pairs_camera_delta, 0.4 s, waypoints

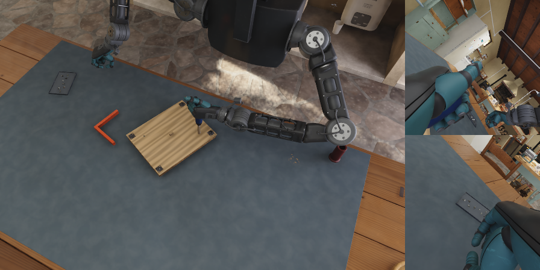R -452 -311 1447, 0 55 84, -100 -2 2, 3, tips 17 34 106, 18 60 108, 6 44 75, -10 40 66. L -46 -159 1232, -56 -71 43, 83 -44 34, 0, tips 65 -96 79, 22 -37 73, 5 -37 74, -11 -35 73. Base. Camera 1172, 0 -54 -84

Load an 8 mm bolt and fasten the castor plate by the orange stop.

R: position x=+0 y=+0 z=+0 grip=-1 thumb thumb_x=+0 thumb_y=+0 thumb_z=+0 index index_x=+0 index_y=+0 index_z=+0 middle middle_x=+0 middle_y=+0 middle_z=-1 ring ring_x=+0 ring_y=+0 ring_z=+0 | L: position x=+2 y=-40 z=-65 rotation rx=+0.7 ry=-0.1 rz=-0.1 thumb thumb_x=+0 thumb_y=+0 thumb_z=+0 index index_x=+0 index_y=-2 index_z=-4 middle middle_x=+0 middle_y=-2 middle_z=-6 ring ring_x=+0 ring_y=-2 ring_z=-4 | base forward=+0 left=+0 turn_left=+0.0
